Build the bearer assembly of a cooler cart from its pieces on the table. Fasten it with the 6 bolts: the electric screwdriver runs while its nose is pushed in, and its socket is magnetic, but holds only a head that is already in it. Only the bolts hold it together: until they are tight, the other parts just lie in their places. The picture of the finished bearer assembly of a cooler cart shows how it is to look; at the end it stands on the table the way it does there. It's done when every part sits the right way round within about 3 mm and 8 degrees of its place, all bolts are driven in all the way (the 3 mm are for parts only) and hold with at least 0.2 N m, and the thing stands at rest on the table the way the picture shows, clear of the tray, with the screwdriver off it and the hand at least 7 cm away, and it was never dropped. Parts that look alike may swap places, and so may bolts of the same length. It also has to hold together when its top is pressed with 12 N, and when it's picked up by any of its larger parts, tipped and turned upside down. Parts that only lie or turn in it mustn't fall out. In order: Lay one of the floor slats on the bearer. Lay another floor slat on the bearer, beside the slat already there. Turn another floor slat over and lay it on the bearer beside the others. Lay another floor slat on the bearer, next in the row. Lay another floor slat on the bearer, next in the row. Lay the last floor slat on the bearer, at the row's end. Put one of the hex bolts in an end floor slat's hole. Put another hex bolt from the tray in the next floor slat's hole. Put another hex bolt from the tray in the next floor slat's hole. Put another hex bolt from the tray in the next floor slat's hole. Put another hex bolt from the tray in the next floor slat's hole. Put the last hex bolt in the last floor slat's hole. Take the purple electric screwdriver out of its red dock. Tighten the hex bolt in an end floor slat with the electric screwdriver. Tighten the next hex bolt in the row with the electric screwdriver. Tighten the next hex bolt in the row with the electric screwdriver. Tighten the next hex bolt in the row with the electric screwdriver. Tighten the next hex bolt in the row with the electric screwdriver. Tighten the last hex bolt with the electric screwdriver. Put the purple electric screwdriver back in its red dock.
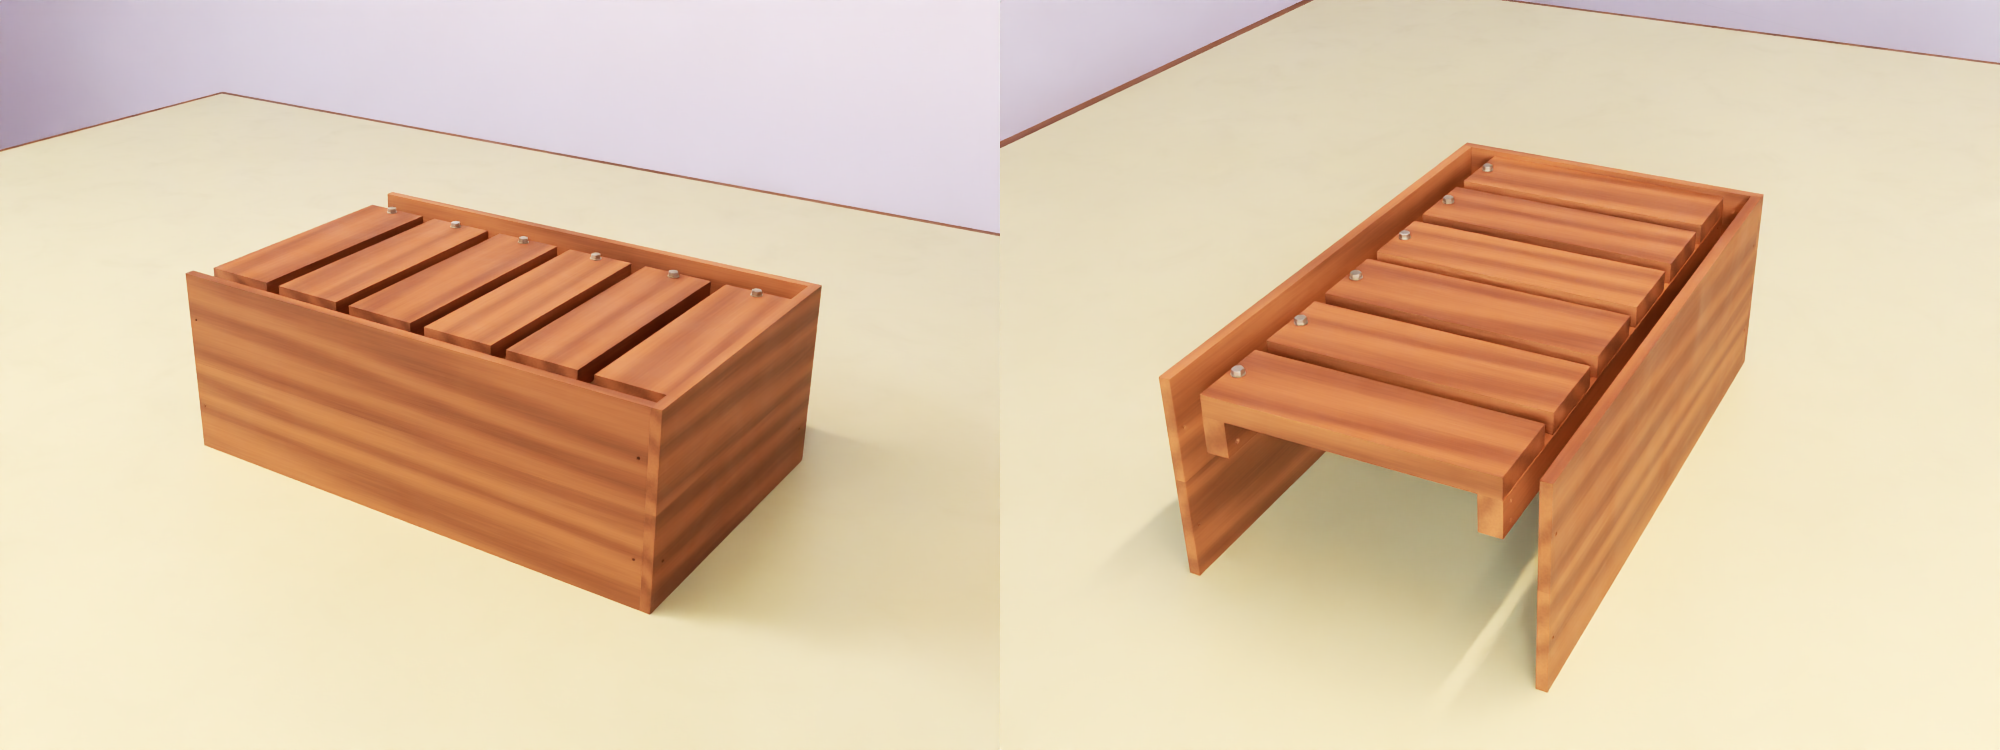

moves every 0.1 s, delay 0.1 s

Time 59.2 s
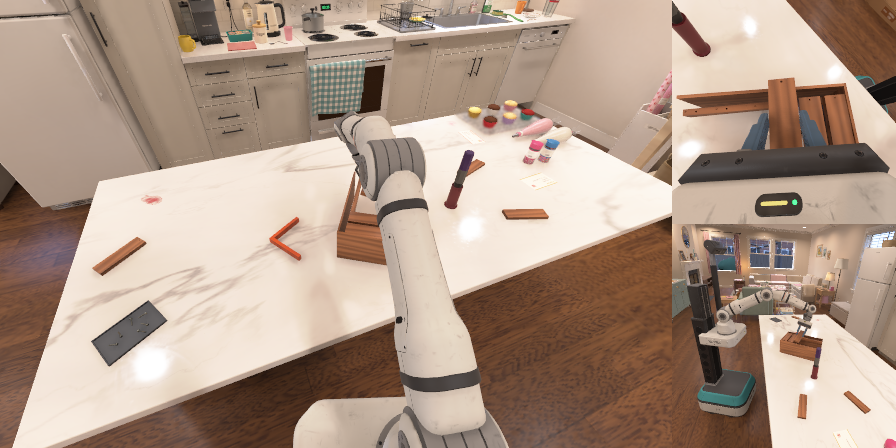C544 R539640423554579472475483405042e522568350 E498545

R489511501497496492500
R494511501498497495500
R497509500499498497500
R499506499
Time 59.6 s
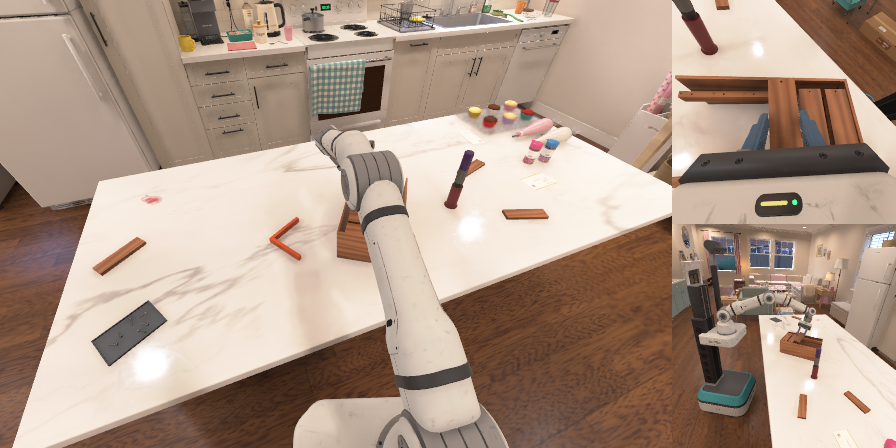C544 R534645423566570472479482404042e515575352 E498545

hold
R500501500500500500500
hold
R500500500
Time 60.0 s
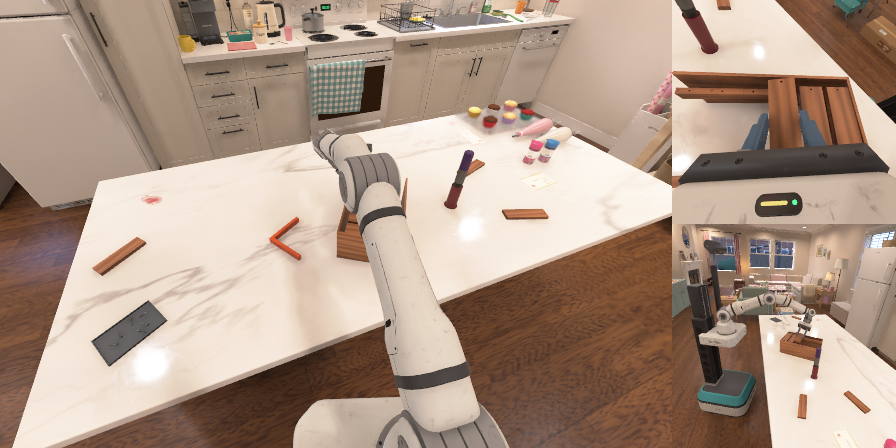C544 R533647423567569473480482404042e515576352 E498545

hold
hold
hold
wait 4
R500502499
